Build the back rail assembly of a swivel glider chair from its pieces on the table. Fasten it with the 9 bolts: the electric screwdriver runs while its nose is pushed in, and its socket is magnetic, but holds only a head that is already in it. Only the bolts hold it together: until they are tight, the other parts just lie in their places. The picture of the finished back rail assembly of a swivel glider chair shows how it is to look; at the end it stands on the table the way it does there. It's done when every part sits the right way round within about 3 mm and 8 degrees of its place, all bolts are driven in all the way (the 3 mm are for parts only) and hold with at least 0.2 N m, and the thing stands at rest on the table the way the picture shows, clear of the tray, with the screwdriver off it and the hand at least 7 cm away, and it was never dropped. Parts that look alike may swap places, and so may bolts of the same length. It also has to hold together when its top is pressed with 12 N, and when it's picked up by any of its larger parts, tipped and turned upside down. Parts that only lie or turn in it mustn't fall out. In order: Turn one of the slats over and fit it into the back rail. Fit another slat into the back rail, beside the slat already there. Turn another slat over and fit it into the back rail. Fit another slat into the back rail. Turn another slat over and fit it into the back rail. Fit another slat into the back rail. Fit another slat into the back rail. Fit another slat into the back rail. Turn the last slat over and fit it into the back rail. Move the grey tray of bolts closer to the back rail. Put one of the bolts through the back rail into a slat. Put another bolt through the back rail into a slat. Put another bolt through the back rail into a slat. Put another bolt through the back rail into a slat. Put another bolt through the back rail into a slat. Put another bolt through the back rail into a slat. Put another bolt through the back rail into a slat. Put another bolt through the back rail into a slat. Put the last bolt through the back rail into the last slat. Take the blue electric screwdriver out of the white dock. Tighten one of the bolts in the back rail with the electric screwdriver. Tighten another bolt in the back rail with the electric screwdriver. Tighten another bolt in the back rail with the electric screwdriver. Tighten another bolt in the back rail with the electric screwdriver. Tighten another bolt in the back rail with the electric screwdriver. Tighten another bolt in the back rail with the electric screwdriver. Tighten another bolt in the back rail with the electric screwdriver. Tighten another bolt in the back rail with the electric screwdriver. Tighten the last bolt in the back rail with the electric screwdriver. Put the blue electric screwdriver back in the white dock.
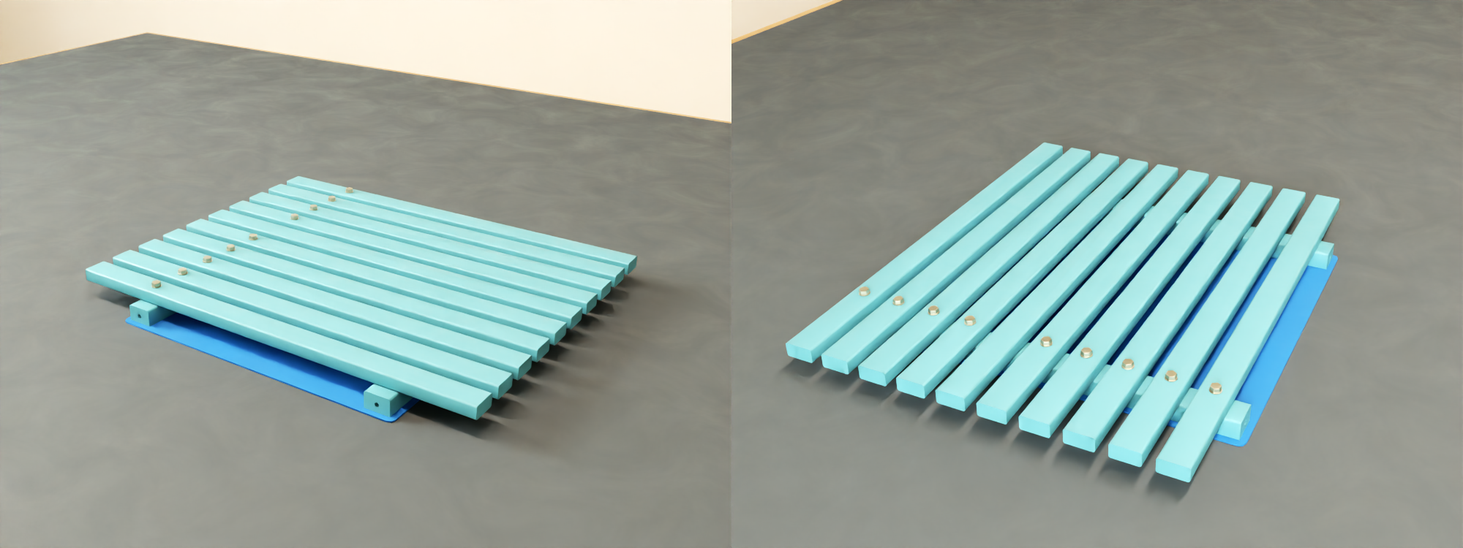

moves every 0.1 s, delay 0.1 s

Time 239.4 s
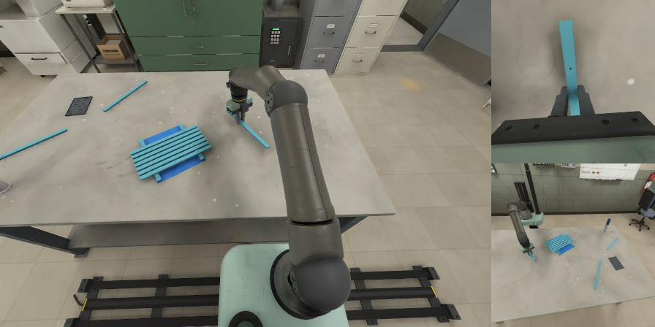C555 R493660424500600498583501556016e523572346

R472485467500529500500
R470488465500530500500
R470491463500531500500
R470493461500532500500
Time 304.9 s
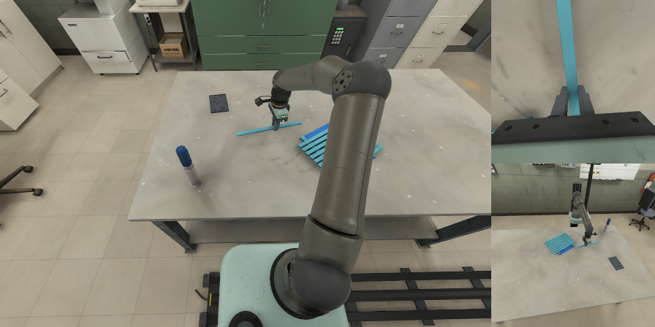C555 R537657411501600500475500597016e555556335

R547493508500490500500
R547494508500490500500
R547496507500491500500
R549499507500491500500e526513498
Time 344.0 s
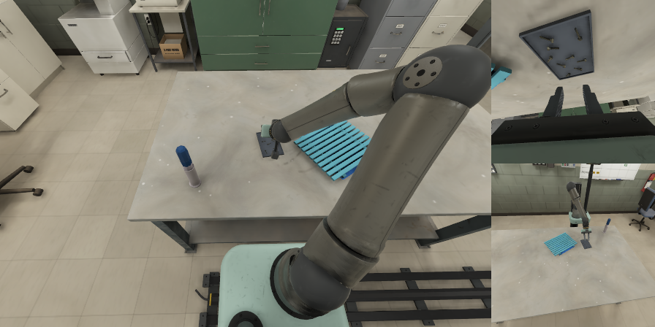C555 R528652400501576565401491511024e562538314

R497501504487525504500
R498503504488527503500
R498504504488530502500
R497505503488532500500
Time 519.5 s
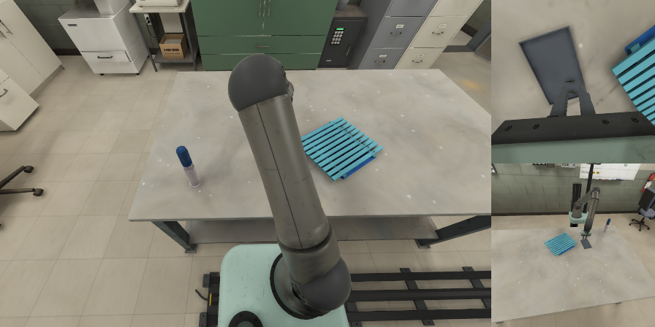C555 R533656390508600495600492501018e504547322

R500501494486474486500
R500502493484474487500
R499503493483475487500
R499504494481475488500e481521505
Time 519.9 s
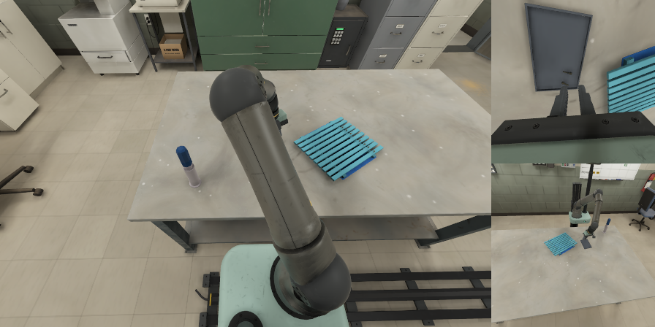C555 R534656387533593482588477542018e495553323

R500503494479476489500
R500503494478478490500
R500503494477479491500
R500506495479483492500
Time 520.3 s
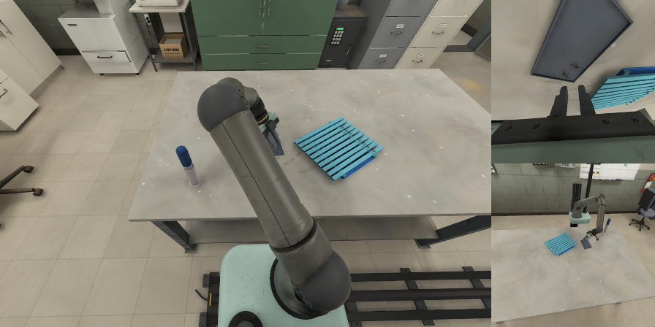C555 R534657384556578471563483576018e488562326

R500509496483488493500
R500510498490493496500
R500509499496497499500
R501506499499499500500
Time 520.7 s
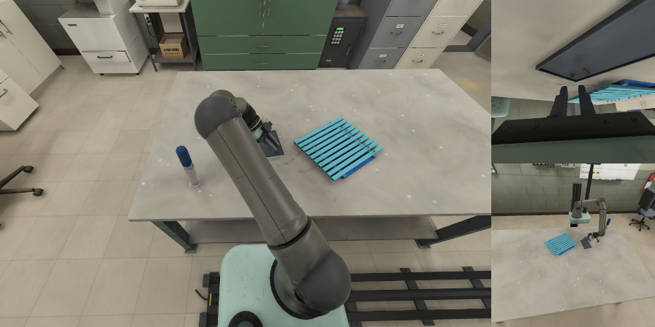C555 R534660382569564466545500589018e485571330

hold
hold
hold
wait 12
R500500500500500500495
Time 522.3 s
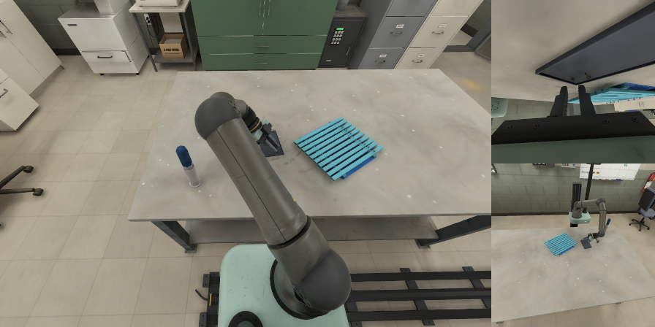C555 R534662382569564466544500590018e485571330

R499502500500499500500
R499504501500498500500
R499505501
R500505500
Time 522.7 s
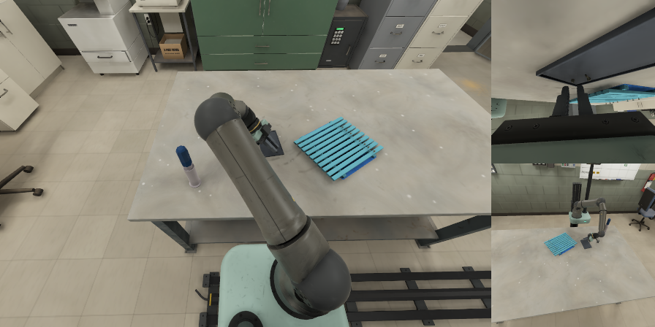C555 R534662382569564467543500590013e484572330

R501504500
R501504501
R500503501
R499502500
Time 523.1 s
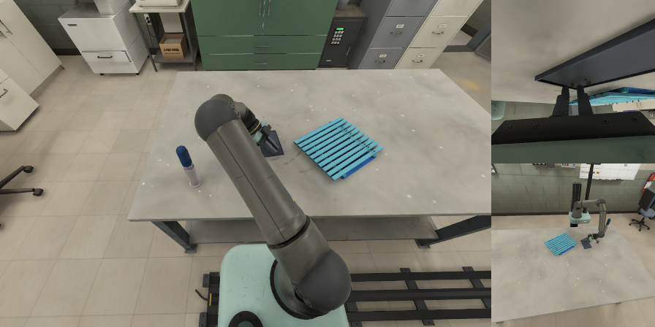C555 R534664383570564467543500590013e484573330

R499502499
R500502500
R500502500e496503500
R500502500
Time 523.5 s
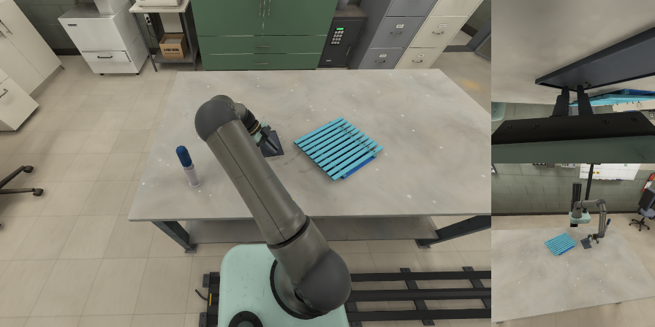C555 R534665383570564467543500590013e484573331

R500503500
R500500500
hold
R501500500
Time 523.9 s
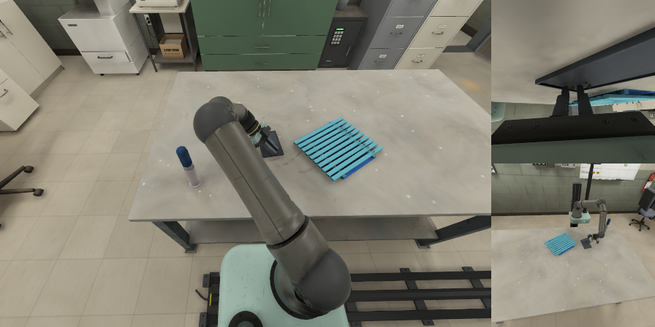C555 R534666383570564467543500590013e483574330

hold
hold
hold
hold
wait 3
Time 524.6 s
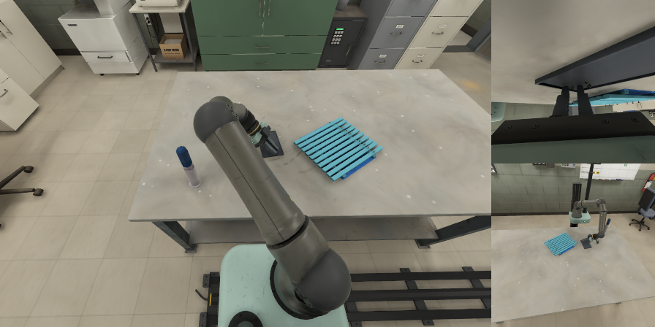C555 R534666383570564467543500590013e483574330

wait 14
R500500500500500500487
hold
hold
hold
hold
hold
hold
R501496500
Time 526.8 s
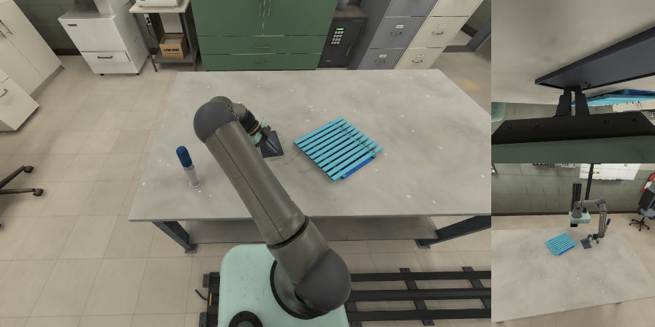C555 R534666383570564467543500590006e483574330

R502491500
R505486502504503499500
R510483505510506498500
R518483509516510497500
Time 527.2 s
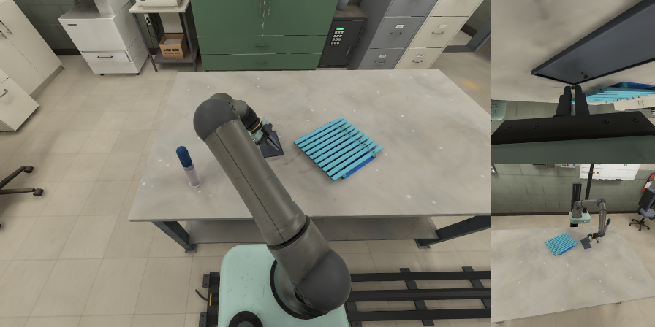C555 R536661383569564468546496589006e484572330

R526485513521514496500
R530488515524517496500
R531489515525517497500
R531489516525517497500
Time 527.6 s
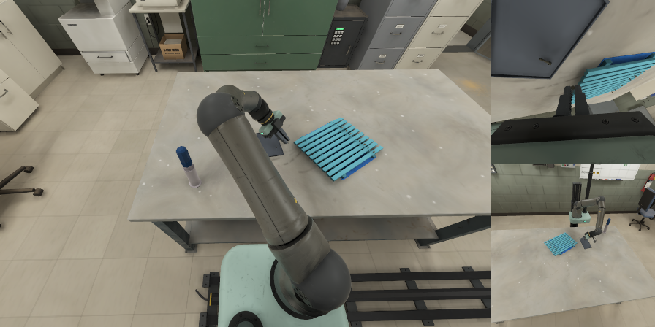C555 R547655389567570474563466570006e486568329

R530490517525518498500e506499504
R530492517525518499500
R532493516524518499500
R533495515524519499500
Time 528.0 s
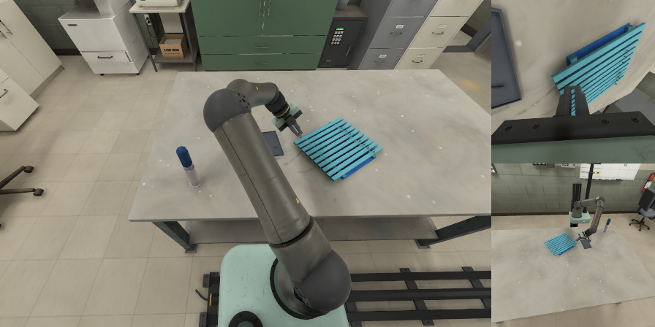C555 R560652396563576484576444534006e490567331

R532497516524519500500
R533498516523519501500
R533499516523520502500
R532499517523520503500
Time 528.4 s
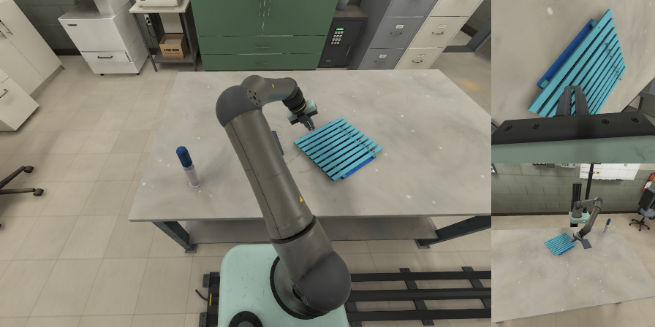C555 R575651403559580493579440489006e496568335

R532499517523520503500e516506511
R533500516523520503500
R532502516522520504500
R533504515522520505500
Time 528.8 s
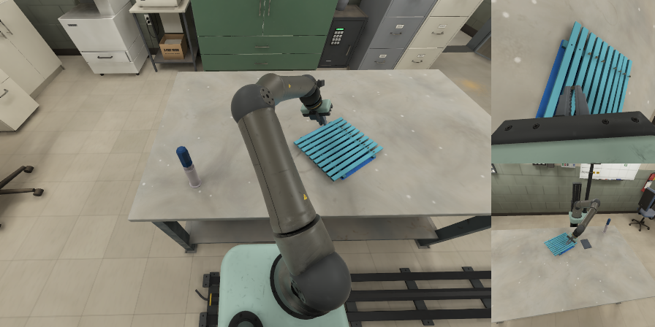C555 R589651411555583504571455446006e504571340

R533506515522521506500
R532507515521521506500
R531508515520520507500
R525510512517516506500
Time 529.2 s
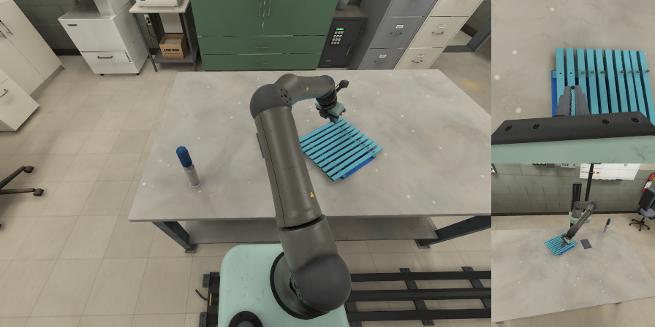C555 R603654418551585514551484416006e514574345

R518513509513512504500
R509513505507506502500
R504510502503502501500
R500505500
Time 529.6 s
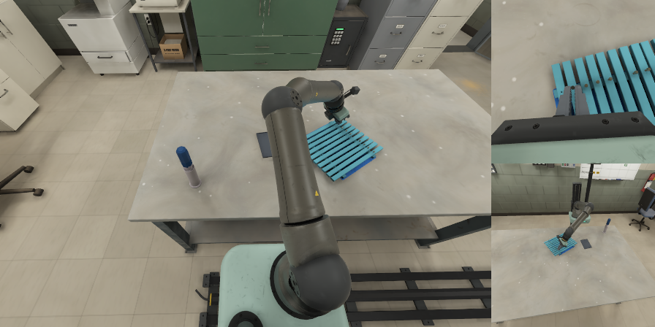C555 R610658422549585520538500407006e522577348

hold
hold
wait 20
R500502501
R500504501499500499500
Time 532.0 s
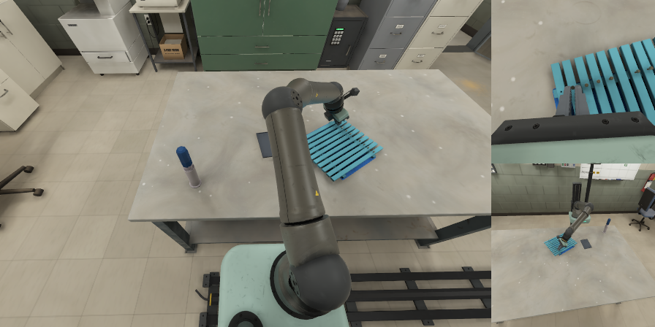C555 R610659422549585521538501407006e522578348

R500504501
R500503500
R500502499
R500501498
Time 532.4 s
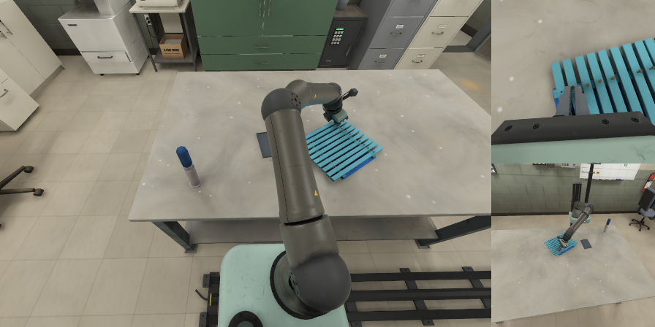C555 R610661422549585520538500407006e522579349

R500500500
R500500502
hold
R501501499
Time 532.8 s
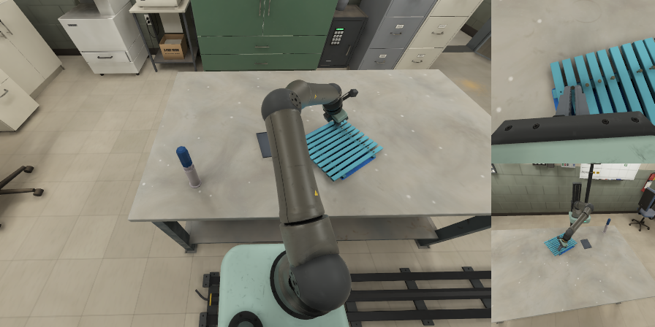C555 R610661422549585520538500407006e522579349

R501502498
R500502499
R499502500
hold
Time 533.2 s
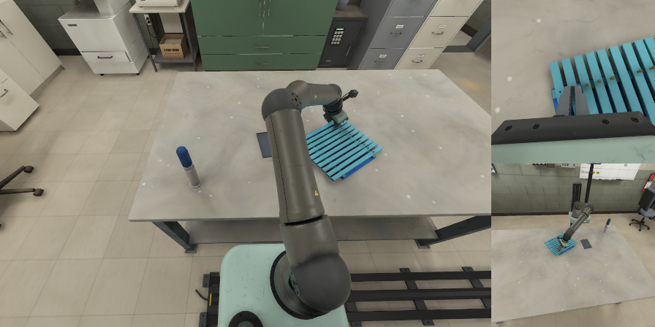C555 R611662422549585520538500407006e522579349

hold
hold
R500500501
hold
hold
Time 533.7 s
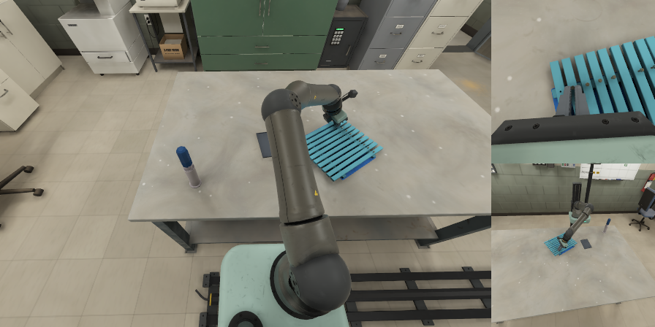C555 R610662422549585520538500407006e522580349

hold
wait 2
R500500499
R500500499500500501500
hold
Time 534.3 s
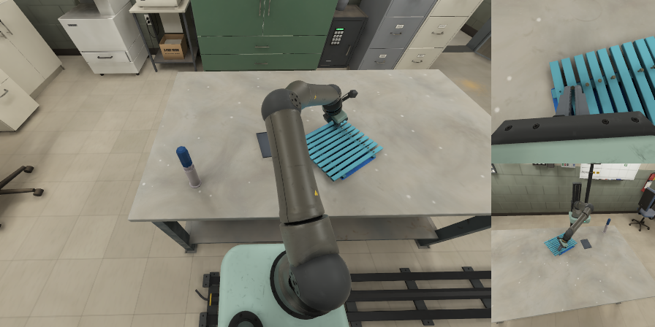C555 R610662422549585520538500407006e522580349

hold
hold
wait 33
R500500499500500500516
hold
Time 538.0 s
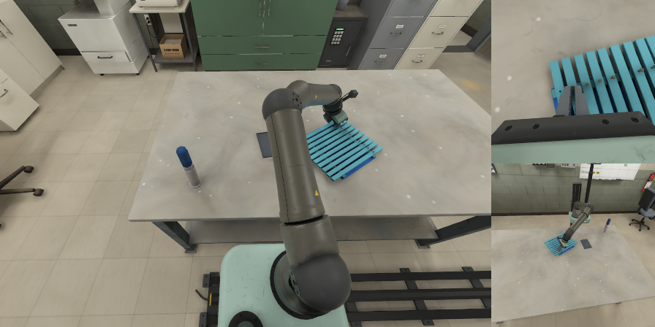C555 R610662422549585520538500407006e522579349

R500500500
hold
hold
R499496500
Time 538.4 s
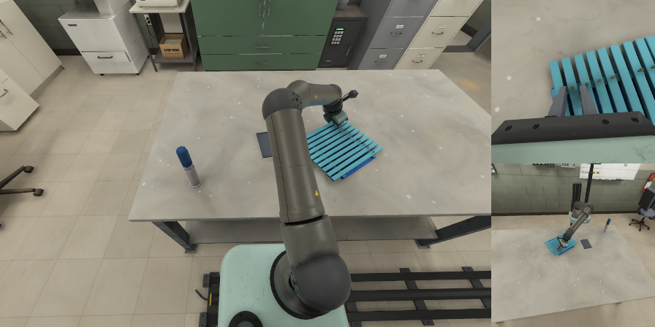C555 R610662422549585520538500407022e522579349

R497492499500500501496
R489486496500501504500e494490495
R480481492500502508500
R468481487499503514500
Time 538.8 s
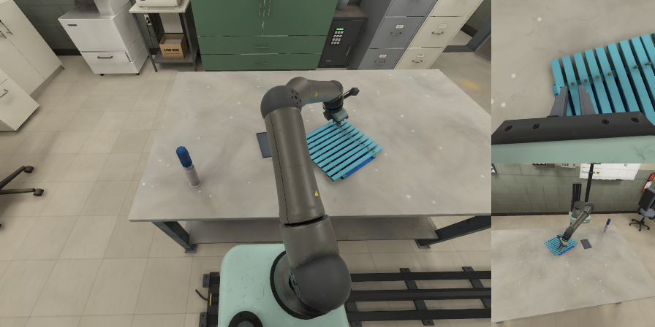C555 R607658420545587519537502407018e521577348

R460484482499505520500
R454489481499506523500
R451492480498506524500
R449495479497506525500
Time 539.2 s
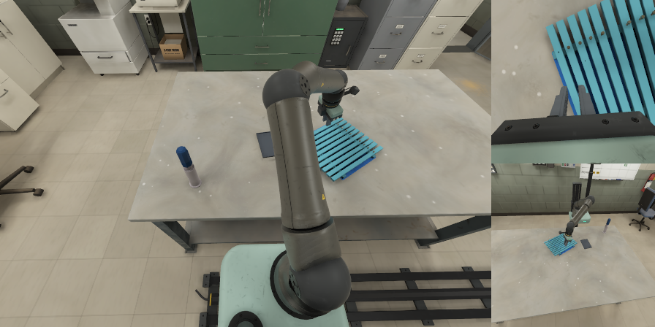C555 R589651413519597517528511405018e521563341

R448498479496507525500
R449502479495507525500e505486490
R449505480495506525500
R449506480495506525500
